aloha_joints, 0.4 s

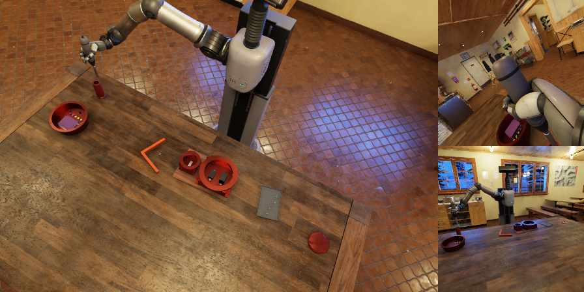R joints 150 51 -67 86 116 -73 -55, 369 -629 270, 92 36 -15, 36 -93 -2, 0, tips 13 38 102, 17 46 104, 4 40 103, -10 45 101. Torso joints 753. Base. Camera 977 258 1168, -50 -17 -85, -47 88 10
[2.626, 0.889, -1.164, 1.495, 2.022, -1.280, -0.966, 0.00, 0.013, 0.038, 0.102, 0.017, 0.046, 0.104, 0.004, 0.040, 0.103, -0.010, 0.045, 0.101, 0.753, 0.000, 0.000, 0.000]

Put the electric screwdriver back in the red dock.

[2.622, 0.907, -1.167, 1.458, 2.028, -1.263, -0.950, 0.00, 0.013, 0.041, 0.101, 0.017, 0.039, 0.101, 0.004, 0.040, 0.103, -0.010, 0.045, 0.101, 0.753, 0.000, 0.000, 0.000]
